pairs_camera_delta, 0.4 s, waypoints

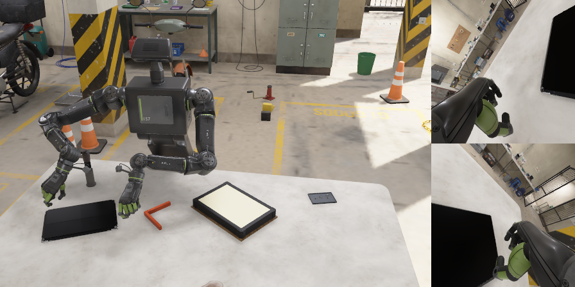R -686 255 1789, -20 85 48, -41 38 -83, 22, tips 17 21 106, 17 74 108, 6 43 74, -10 40 66, -21 39 59. L -341 295 1707, 17 93 32, 44 -37 82, 22, tips 16 -21 107, 17 -73 108, 6 -44 74, -10 -40 66, -21 -39 60. Base. Camera 1147, -1 -88 -47

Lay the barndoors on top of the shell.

R: position x=+1 y=+0 z=+0 rotation rx=+0.0 ry=-0.1 rz=+0.1 grip=-1 thumb thumb_x=+0 thumb_y=+1 thumb_z=+0 index index_x=+0 index_y=+0 index_z=+0 middle middle_x=+0 middle_y=+0 middle_z=+0 ring ring_x=+0 ring_y=+0 ring_z=+0 little little_x=+0 little_y=+0 little_z=+0 | L: position x=+1 y=+0 z=+0 rotation rx=+0.0 ry=-0.1 rz=+0.1 grip=+1 thumb thumb_x=+0 thumb_y=+0 thumb_z=+0 index index_x=+0 index_y=+1 index_z=+0 middle middle_x=+0 middle_y=+0 middle_z=+0 ring ring_x=+0 ring_y=-1 ring_z=-1 little little_x=+0 little_y=+0 little_z=-1 | base forward=-3 left=-37 turn_left=-2.9
